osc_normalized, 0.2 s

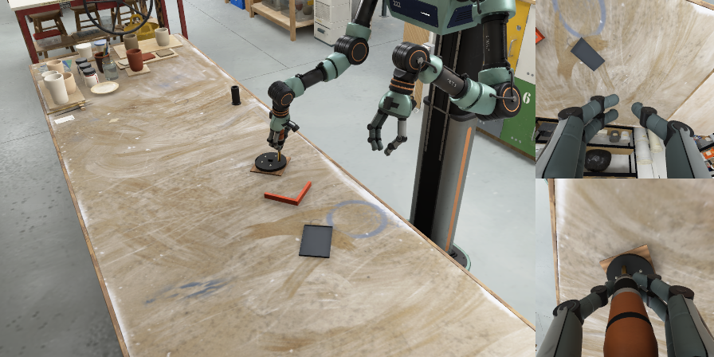R 506 -227 127, -6 -24 -97, 91 39 -16, 22, tips 0 -20 146, 12 18 146, -12 19 146. L 500 361 406, 36 10 -93, -18 98 4, 17, tips 0 18 146, 12 -16 146, -12 -16 146. Base. Camera 1249 1256 1108, -34 -75 -57, -89 45 -6

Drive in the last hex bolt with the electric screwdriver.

[-0.003, -0.005, -0.008, 0.000, 0.000, 0.000, 0.88, 0.000, 0.000, 0.000, 0.000, 0.000, 0.000, 0.000, 0.000, 0.000, 0.000, 0.000, 0.000, 0.000, 0.000, 0.000, 0.73, 0.000, 0.000, 0.000, 0.000, 0.000, 0.000, 0.000, 0.000, 0.000, 0.000, 0.000, 0.000]
